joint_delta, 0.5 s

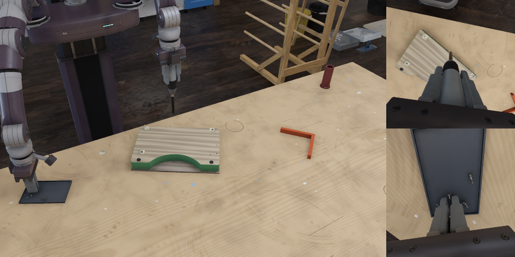R joints 18 93 4 47 -5 36 97, 533 -354 21, -2 -5 -100, 94 -35 0, 8. L joints 0 39 13 99 0 29 0, 471 192 253, 0 0 -100, 0 100 0, 32. Torso joints 841. Base. Camera 1493 -245 899, -70 36 -62, 46 89 -1

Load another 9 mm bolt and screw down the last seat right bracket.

R500525491475502510498492 L500500499498500502500490 B500500500
